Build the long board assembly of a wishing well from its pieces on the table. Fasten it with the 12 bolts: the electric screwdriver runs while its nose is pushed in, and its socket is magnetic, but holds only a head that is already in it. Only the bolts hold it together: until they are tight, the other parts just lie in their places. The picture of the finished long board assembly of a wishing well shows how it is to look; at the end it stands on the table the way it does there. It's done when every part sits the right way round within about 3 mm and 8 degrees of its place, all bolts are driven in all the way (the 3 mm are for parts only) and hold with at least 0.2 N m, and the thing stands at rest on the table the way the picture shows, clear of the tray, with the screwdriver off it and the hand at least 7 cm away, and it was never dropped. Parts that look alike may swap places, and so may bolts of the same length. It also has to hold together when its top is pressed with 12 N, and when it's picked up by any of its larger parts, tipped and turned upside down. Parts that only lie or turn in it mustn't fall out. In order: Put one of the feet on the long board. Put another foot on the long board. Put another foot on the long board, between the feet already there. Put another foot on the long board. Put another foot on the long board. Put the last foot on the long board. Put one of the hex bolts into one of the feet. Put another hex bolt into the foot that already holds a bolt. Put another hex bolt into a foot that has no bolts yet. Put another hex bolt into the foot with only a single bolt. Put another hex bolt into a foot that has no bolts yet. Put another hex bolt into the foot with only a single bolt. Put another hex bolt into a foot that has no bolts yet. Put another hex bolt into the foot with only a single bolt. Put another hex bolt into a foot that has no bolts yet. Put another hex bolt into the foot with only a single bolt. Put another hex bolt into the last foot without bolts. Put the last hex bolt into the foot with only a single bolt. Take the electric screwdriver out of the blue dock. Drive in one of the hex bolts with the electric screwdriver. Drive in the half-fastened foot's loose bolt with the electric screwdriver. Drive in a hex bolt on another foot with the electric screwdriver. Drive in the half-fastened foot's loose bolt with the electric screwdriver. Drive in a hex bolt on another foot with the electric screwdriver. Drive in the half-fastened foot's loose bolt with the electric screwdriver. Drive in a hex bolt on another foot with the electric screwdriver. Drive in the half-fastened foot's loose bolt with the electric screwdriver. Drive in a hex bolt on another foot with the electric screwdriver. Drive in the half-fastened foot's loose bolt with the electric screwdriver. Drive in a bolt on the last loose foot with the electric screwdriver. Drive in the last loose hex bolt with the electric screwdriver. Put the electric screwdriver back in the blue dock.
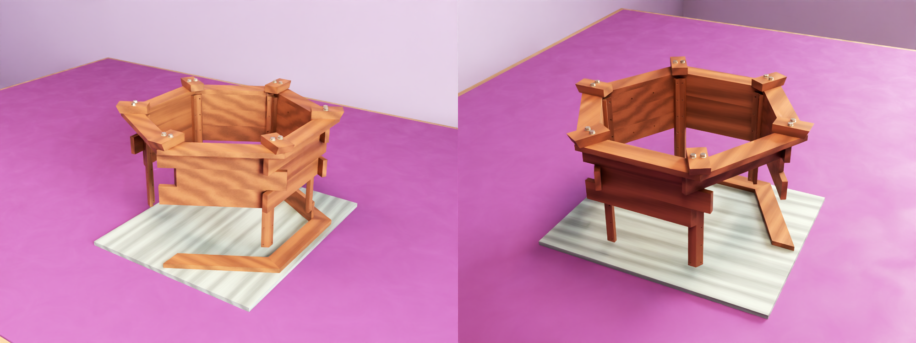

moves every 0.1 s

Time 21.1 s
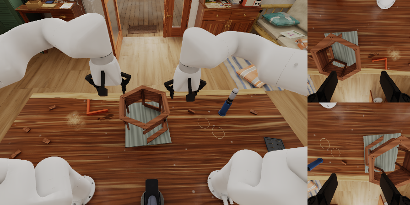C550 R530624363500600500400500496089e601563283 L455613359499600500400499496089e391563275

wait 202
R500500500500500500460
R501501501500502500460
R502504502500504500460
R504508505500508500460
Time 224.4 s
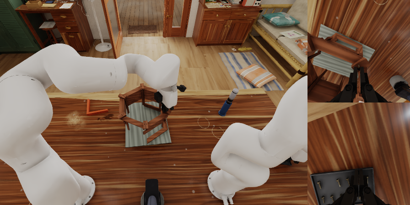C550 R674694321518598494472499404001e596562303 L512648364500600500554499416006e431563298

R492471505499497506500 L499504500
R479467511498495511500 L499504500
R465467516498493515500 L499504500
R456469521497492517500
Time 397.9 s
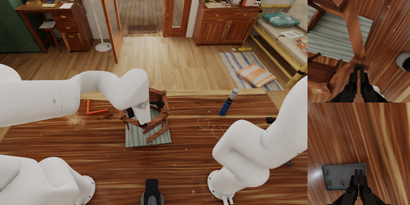C550 R660682347482598496527509596002e597563305 L484649343501600499542499409006e407559275

R494458502486514497500 L500502501
R491459502485515498500 L500502500500500501515
R487458503485515498500 L500501500500500500505
R485459503485515498500 L500501500500500500500
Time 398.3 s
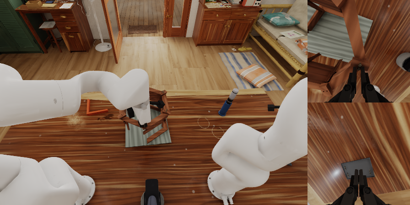C550 R656666348484597481547525585002e591561300 L484650343500600499541499409014e408559275

R481462504485515498500
R478464505485515498500
R475465506485515498500
R473467506485515498500
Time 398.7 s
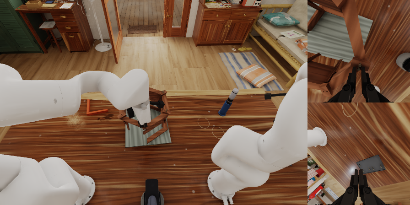C550 R647651350482592466564537567002e588560299 L484650343500600499541499409011e408559275

R470471506485515498500
R467472507485515498500
R465475507485515498500
R464477507485515498500
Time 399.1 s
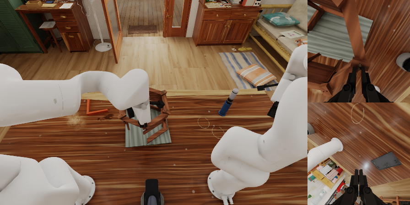C550 R634640352477585452578545543002e587560300 L484650344500600499541499409011e408559275

R463480507485515498500 L500496500
R463481508485515499500 L501490500
R461483509485516499500 L506476501500499500500
R462486509485515498500 L513465501500498500500
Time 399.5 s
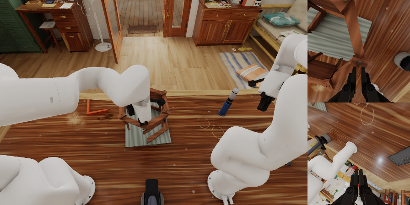C550 R619633355468575442586548516002e588561305 L485643344500600499542499409011e407560274

R459488509485515498500 L528459503500497500500
R460490509486515498500 L540464504500496501500
R461492508486516498500 L549471505500496501500
R460493509486515498500 L551473508500496500500
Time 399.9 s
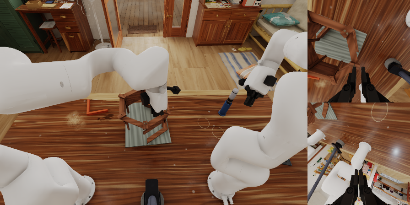C550 R603629359458564436588545488002e588562309 L502629346500600500547500412011e415559281

R458496509485515498500 L553479509499497500500
R458497509486515498500 L555484510500497500500
R458499507486516498500 L556492511500496500500
R459501505486516498500 L554498513500496500500
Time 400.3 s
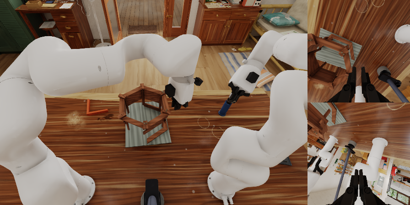C550 R585628362447553434585536461002e587563312 L524623350500600500552500414011e431562294

R459503505486516498500 L545508514500497500500
R459504506487515498500 L533515513
R458507505486516498500 L519514509500499499500
R458510504486516498500 L510508505
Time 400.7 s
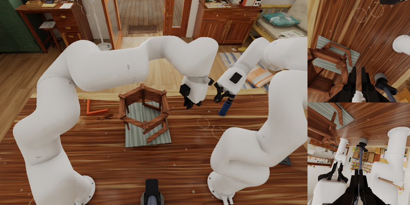C550 R569630364435542437575523438002e586563313 L536628354500600499554499416011e443568303

R459514503486516498500
R460516502487516498500 L500501501
R464520499487516497500
R466522496488515497500
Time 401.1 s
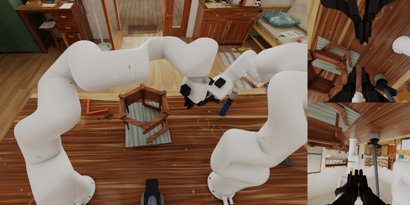C550 R553637364424533444561506421002e584563312 L536628355500600499554499416011e444569304

R471519492491511498500
R477512490495507499500
R485505491
R492503494
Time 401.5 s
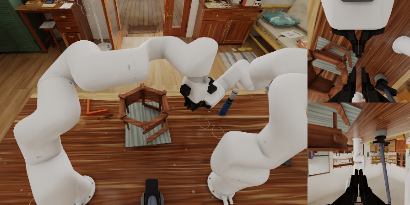C550 R545642360420531448555500416002e583561309 L536628355500600499554499416011e443568303

R497501497500501500500
hold
hold
hold
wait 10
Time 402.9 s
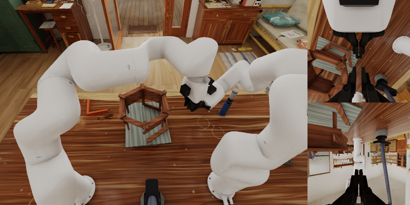C550 R544642360420531449554500416002e582561308 L536628355500600499554499416011e443568303

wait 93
L501501500
L502502501
L504505502
L505508503
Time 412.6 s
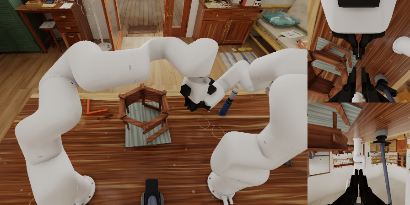C550 R544642360420531449554500416002e582561308 L537629355500600499554499416011e444569304

L505511503
L503512503
L501510501
L500506501
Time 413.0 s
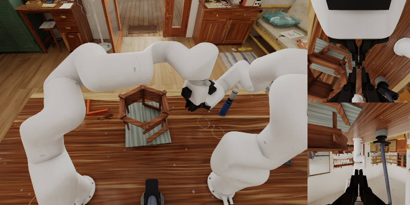C550 R544642360420531449554500416002e582561308 L539634356500600499554499416011e446570305

L500503500
hold
hold
L500500500500500500489
